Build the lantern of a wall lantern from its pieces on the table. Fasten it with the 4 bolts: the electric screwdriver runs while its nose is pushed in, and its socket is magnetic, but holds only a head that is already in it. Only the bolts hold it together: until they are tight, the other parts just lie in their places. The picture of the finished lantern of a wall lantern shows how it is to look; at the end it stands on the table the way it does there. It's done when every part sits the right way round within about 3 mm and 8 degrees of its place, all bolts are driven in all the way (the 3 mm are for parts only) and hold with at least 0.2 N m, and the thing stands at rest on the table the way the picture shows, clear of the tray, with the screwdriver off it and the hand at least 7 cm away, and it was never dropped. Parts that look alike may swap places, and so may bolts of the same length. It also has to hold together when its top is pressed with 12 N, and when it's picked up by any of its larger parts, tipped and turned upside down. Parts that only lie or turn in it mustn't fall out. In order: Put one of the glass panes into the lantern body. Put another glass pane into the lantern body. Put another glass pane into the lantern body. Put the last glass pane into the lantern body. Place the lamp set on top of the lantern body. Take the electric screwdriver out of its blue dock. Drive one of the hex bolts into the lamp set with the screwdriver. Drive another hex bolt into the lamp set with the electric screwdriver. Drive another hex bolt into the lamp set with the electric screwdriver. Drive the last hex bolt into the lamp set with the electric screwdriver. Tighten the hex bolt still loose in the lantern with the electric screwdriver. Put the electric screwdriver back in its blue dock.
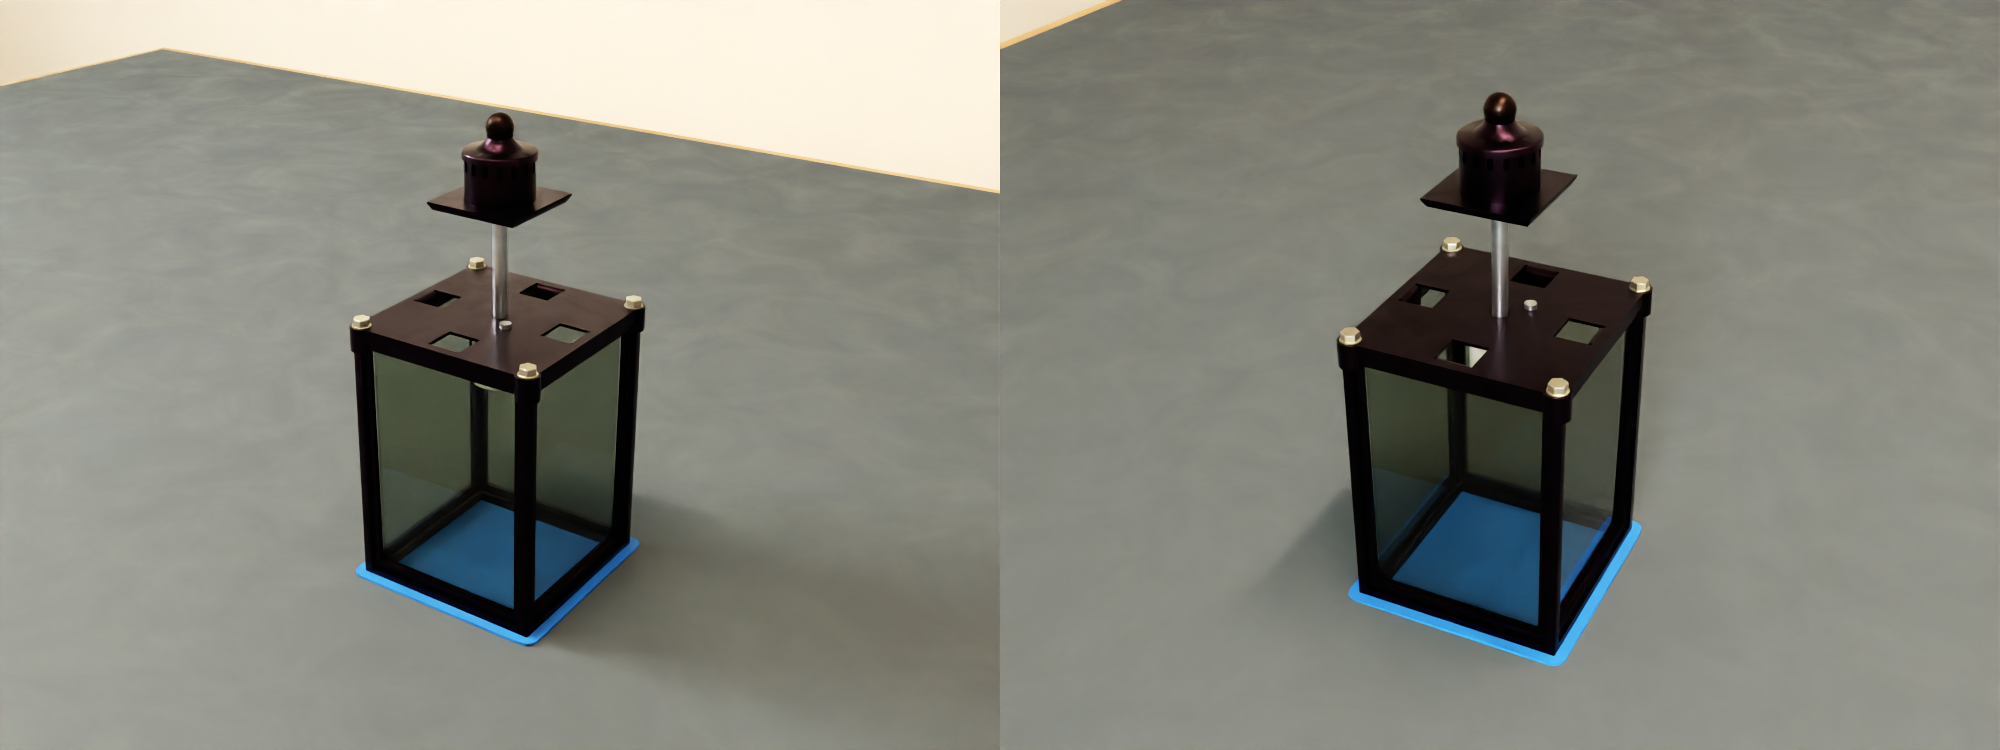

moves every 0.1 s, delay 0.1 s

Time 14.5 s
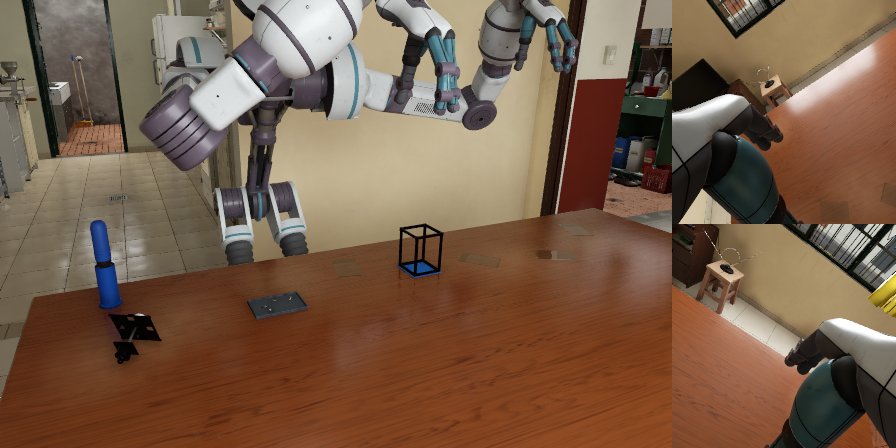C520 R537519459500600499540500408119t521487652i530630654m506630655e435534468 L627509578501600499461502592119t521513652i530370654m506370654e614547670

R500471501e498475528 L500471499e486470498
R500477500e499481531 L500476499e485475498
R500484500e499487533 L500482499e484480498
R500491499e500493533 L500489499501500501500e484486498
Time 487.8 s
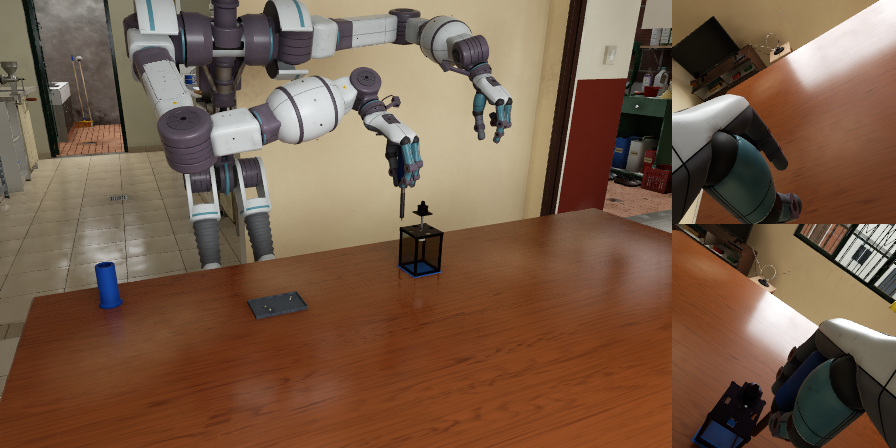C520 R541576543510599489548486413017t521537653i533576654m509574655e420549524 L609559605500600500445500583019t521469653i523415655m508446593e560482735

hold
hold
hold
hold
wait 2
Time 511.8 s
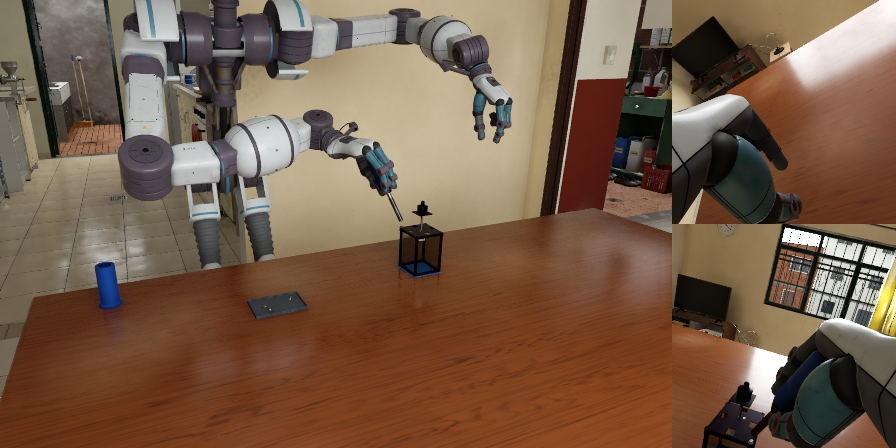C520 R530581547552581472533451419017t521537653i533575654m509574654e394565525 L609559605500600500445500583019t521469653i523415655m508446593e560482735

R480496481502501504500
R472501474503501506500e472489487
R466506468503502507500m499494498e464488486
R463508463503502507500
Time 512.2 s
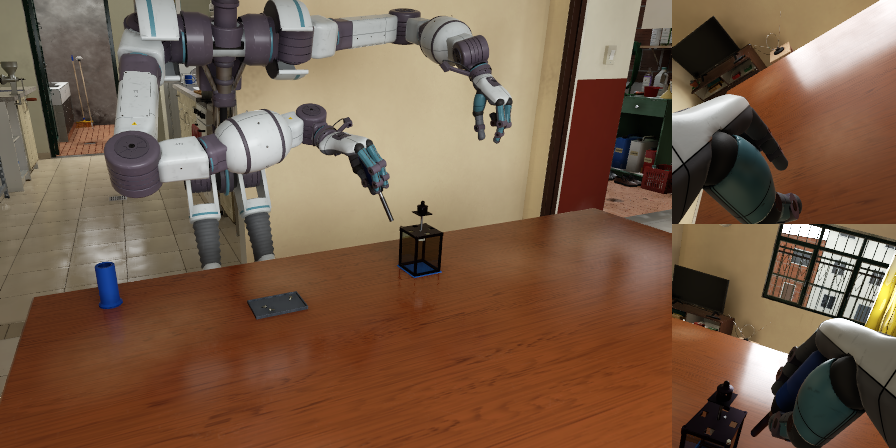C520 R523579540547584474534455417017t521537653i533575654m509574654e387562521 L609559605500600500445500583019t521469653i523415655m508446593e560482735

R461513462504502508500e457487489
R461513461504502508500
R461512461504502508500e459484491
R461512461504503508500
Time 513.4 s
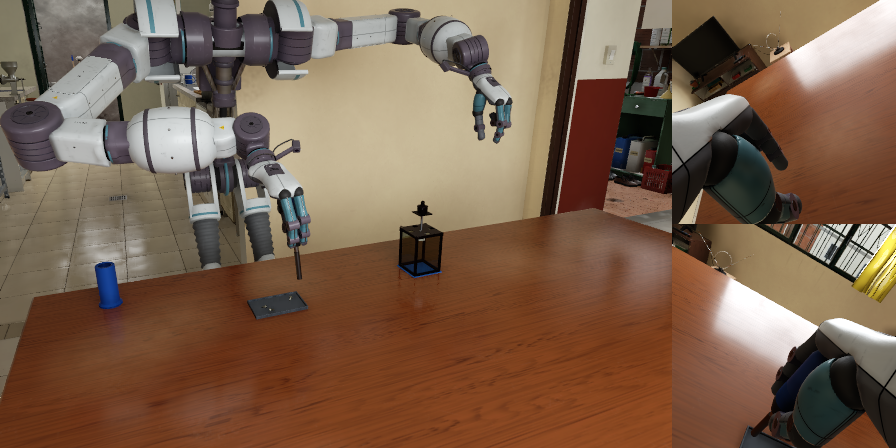C520 R477596494516597484537479410017t521537653i533575654m508574655e343545513 L609559605500600500445500583019t521469653i523415655m508446593e560482735

R478508477502502504500
R486505485501501503500
R491503492
R497500497
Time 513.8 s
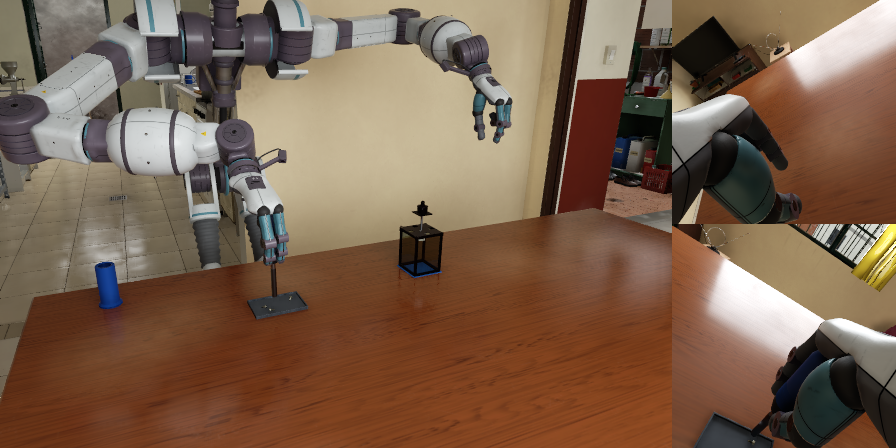C520 R468600484509599487536485408017t521537653i533575654m508574655e337542513 L609559605500600500445500583019t521469653i523415655m508446593e560482735

hold
hold
R500499500
hold
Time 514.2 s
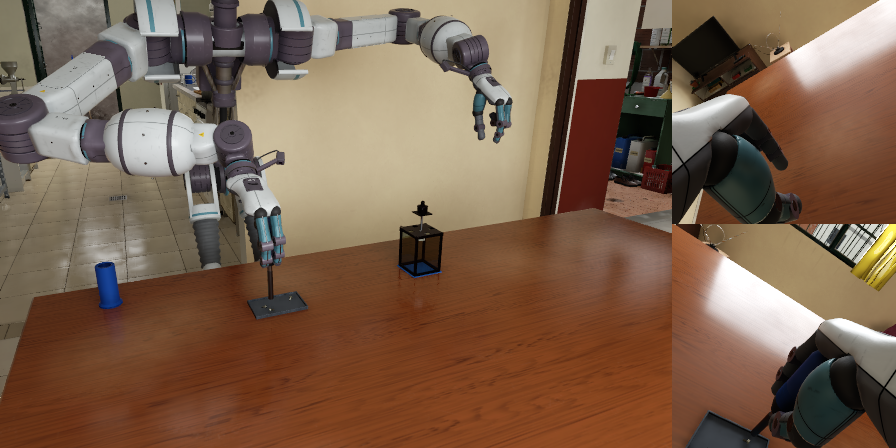C520 R467600483509599487537485408017t521537653i533575654m508574655e336541514 L609559605500600500445500583019t521469653i523415655m508446593e560482735

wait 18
R500501501e501497499
R499503501
R499505500
R499506500
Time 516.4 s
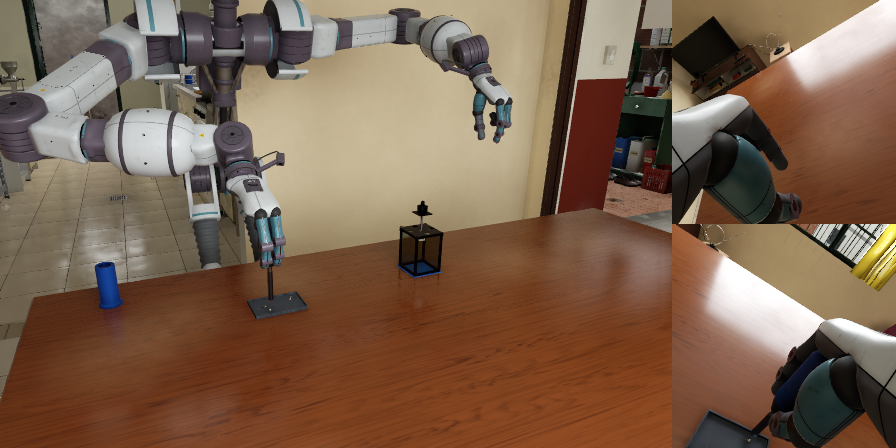C520 R467601483509599487537484408017t521537653i533575654m508574655e336541513 L609559605500600500445500583019t521469653i523415655m508446593e560482735

R499505500
R499504500
R498505500
R499506500
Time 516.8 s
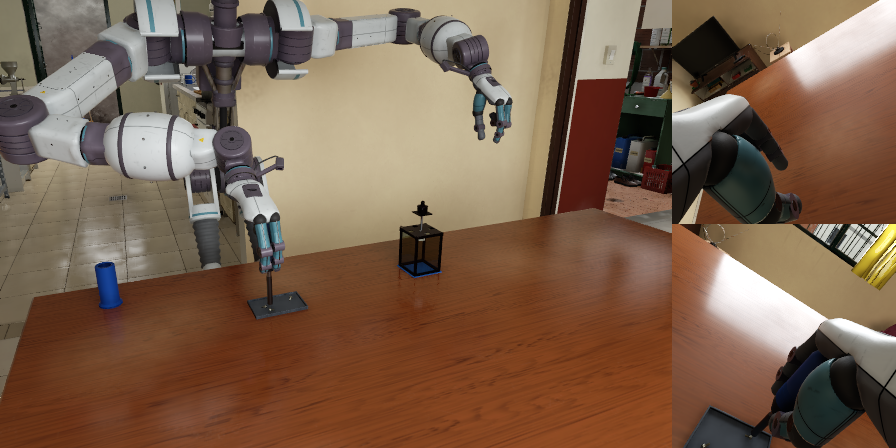C520 R466604483509599487537485408017t521537653i533575654m508574655e336542514 L609559605500600500445500583019t521469653i523415655m508446593e560482735

R499506499
R499504500
R499502500
R500502500
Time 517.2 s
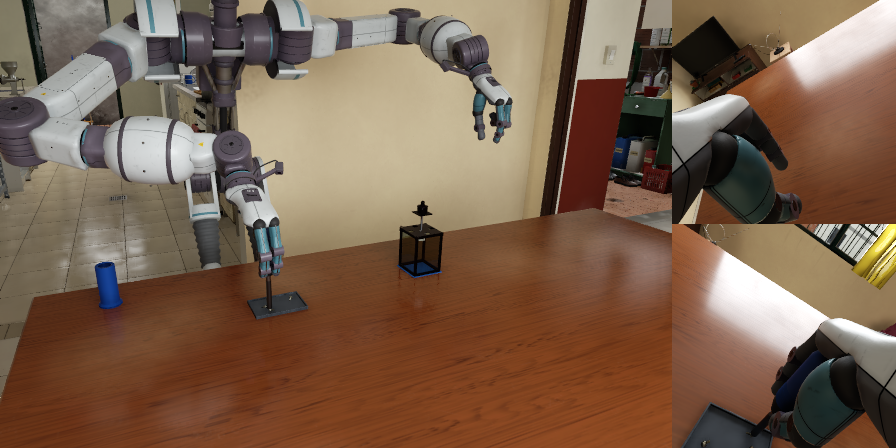C520 R466606483509599487537485408017t521537653i533575654m508574655e336543515 L609559605500600500445500583019t521469653i523415655m508446593e560482735

R500502500
R500499500
hold
hold
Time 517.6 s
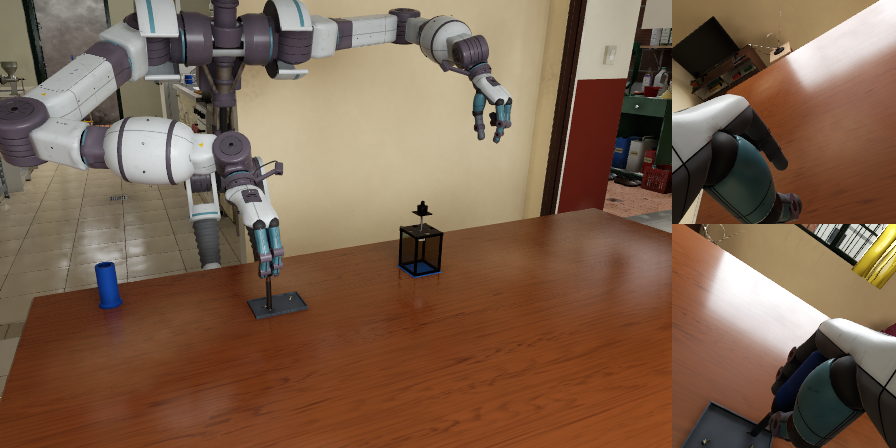C520 R466606483509599487537485408017t521537653i533575654m508574655e336543515 L609559605500600500445500583019t521469653i523415655m508446593e560482735

hold
hold
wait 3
R500500501
R500501501
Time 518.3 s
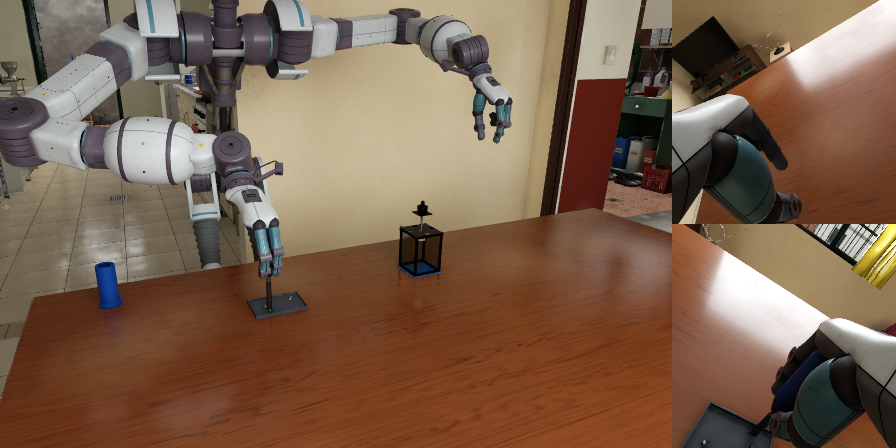C520 R466606483509599487537484408017t521537653i533575654m508574655e336543515 L609559605500600500445500583019t521469653i523415655m508446593e560482735

R501501501500501500500
R501500500500504500500
R501500501500508500500
R500500501500513500500
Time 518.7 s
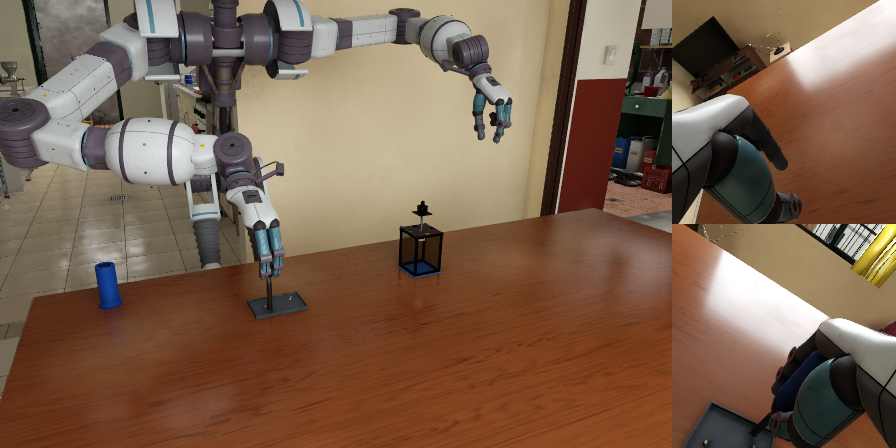C520 R466607483509599487535485407017t521537653i533575654m508574655e336544515 L609559605500600500445500583019t521469653i523415655m508446593e560482735

R500500501500517500500
R501500501500519500500e523511499
R501500500500519501500
R502500500500519501500
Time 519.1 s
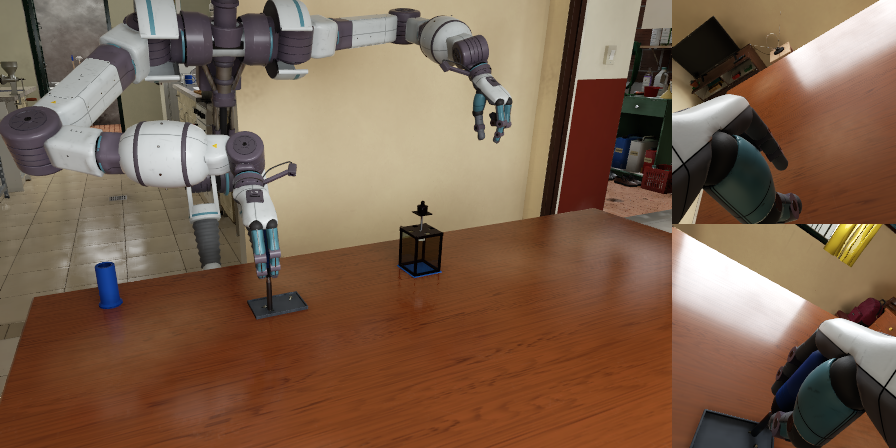C520 R466607483507599486518485403017t521537653i533575654m508574655e343549515 L609559605500600500445500583019t521469653i523415655m508446593e560482735

R501500500500519501500m501494497
R501500501500518501500
R501500500499515501500e521507500
R501499500499510501500
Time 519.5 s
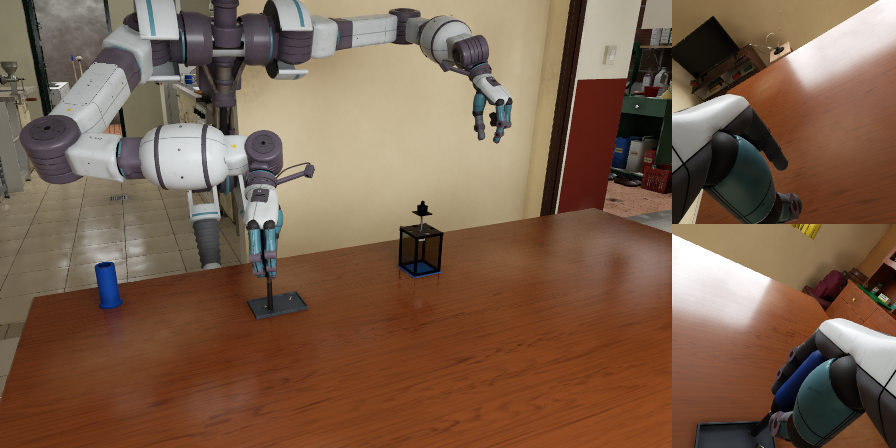C520 R466607483502599485489485402017t521537653i533575654m509574655e352553516 L609559605500600500445500583019t521469653i523415655m508446593e560482735

R500497500
R499493500
R499487500
R499483500
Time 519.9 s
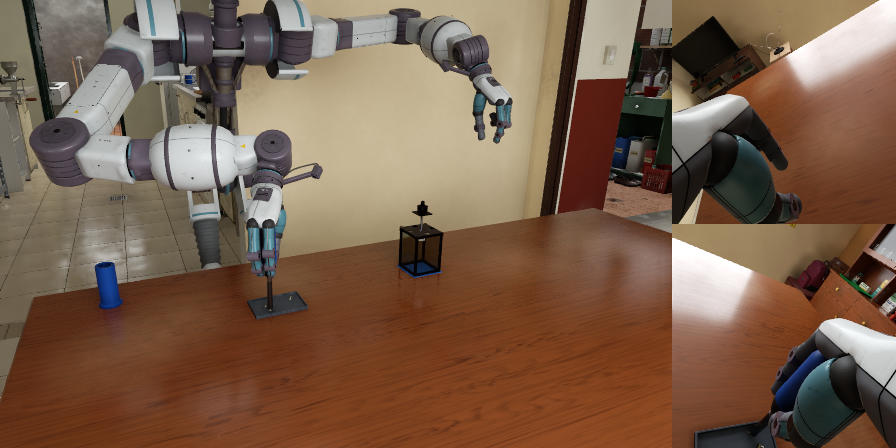C520 R466606483500599484481484403017t521537653i533575654m510574655e356554516 L609559605500600500445500583019t521469653i523415655m508446593e560482735

R500484500
R501488500
hold
hold
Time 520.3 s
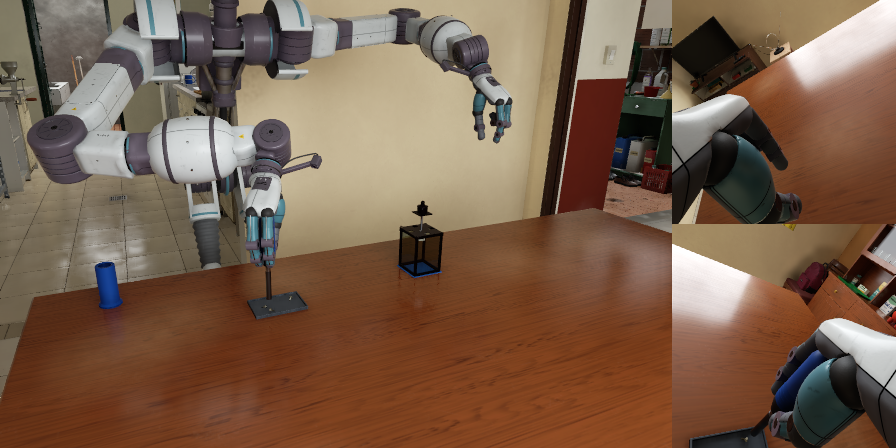C520 R466600483500599484481484403017t521537653i533575654m510574655e356552515 L609559605500600500445500583019t521469653i523415655m508446593e560482735

R500499500
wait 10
Rm499494497
hold
hold
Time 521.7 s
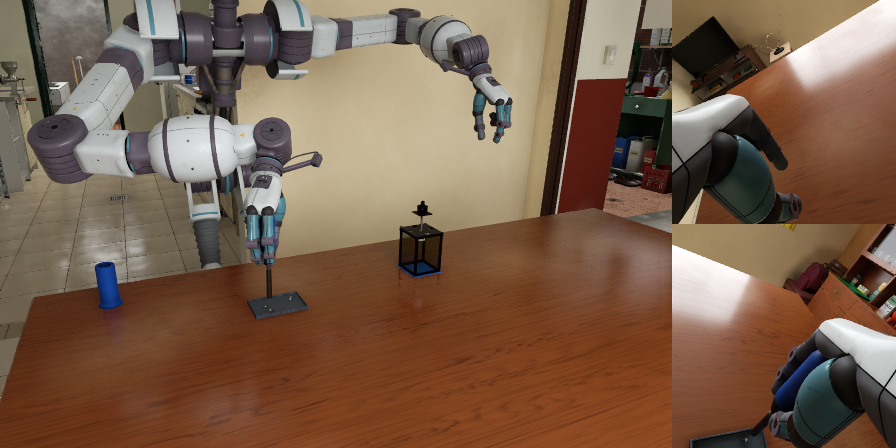C520 R466600483500599484481484403017t521537653i533575654m509574655e356552515 L609559605500600500445500583019t521469653i523415655m508446593e560482735

hold
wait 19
R496499499502503496500
R490500498504507492500e486503504
R484501496506511487500
